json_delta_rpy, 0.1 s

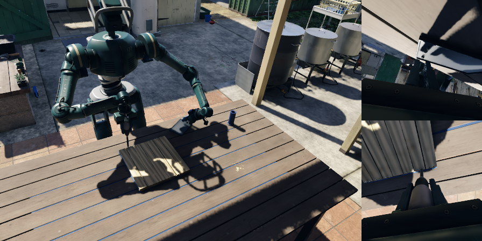R 371 -90 154, 1 0 -100, -6 -100 0, 34. L 310 344 31, -71 -29 -64, 45 -89 -10, 11. Base. Camera 1442 -494 1104, -64 46 -61, 54 84 6

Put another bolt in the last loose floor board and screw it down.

{"right": {"grip": 0.22}, "left": {"position": {"x": -1.0, "y": -0.6, "z": -1.2}, "rotation": {"roll": 0.1, "pitch": -0.1, "yaw": -0.2}}}
